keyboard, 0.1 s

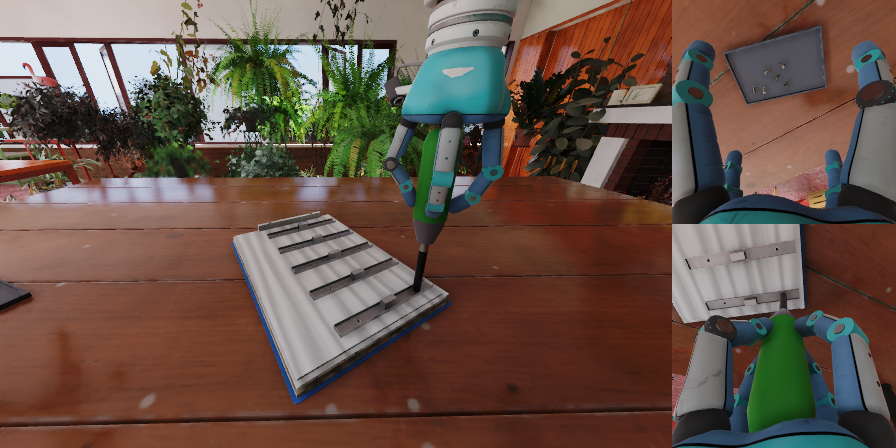R 104 78 227, 0 100 1, 93 0 -36, 26, tips 0 -20 122, 20 0 122, 0 19 122, -21 0 122. L -486 75 213, 0 100 0, 98 0 20, 126, tips 0 73 123, 73 0 123, 0 -73 123, -71 0 123. Base. Head -24 25. Camera 217, 0 42 91, 100 0 0

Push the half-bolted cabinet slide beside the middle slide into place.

R> x15 L> d4 w1 thumb 0 -2 0 index -3 0 0 middle 0 3 0 ring 3 0 0
